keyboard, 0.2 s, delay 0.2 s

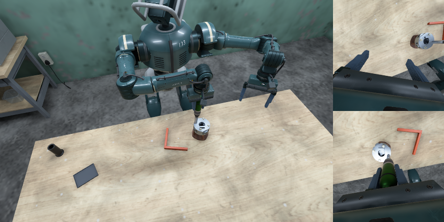R 120 662 515, 0 100 0, -98 0 -21, 34. L 380 639 518, -10 96 -24, -92 0 39, 104. Base. Camera 907, -4 80 60, 100 5 0

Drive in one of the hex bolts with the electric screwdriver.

R> x34
